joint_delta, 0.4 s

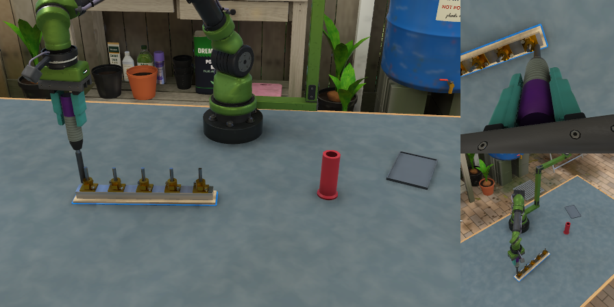R joints 35 28 -8 80 -21 87 116, 359 -305 197, 0 1 -100, -8 -100 -1, 32. Camera 1293 145 668, -86 -10 -50, -11 99 -1

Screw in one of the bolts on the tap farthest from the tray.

R499502500504502491505468
